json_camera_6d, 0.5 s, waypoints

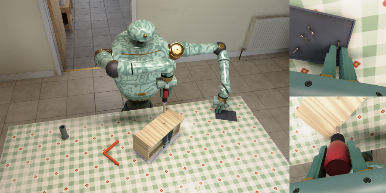R 122 -9 1496, -1 75 66, -98 12 -15, 36. L 534 106 1827, -2 75 67, -98 -14 13, 8. Base. Camera 1318, 1 -74 -67
{"right": {"position": [0.122, -0.009, 1.496], "rotation": [0.193, 0.654, -0.732, -0.981, 0.120, -0.152], "gripper": 0.036}, "left": {"position": [0.534, 0.106, 1.827], "rotation": [-0.191, 0.651, -0.734, -0.981, -0.144, 0.128], "gripper": 0.008}, "base": [0.000, 0.000, 0.000]}

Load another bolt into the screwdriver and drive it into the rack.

{"right": {"position": [0.122, -0.006, 1.498], "rotation": [0.193, 0.653, -0.732, -0.981, 0.121, -0.151], "gripper": 0.000}, "left": {"position": [0.535, 0.115, 1.832], "rotation": [-0.191, 0.651, -0.735, -0.981, -0.143, 0.128], "gripper": 0.009}, "base": [0.000, 0.000, 0.000]}
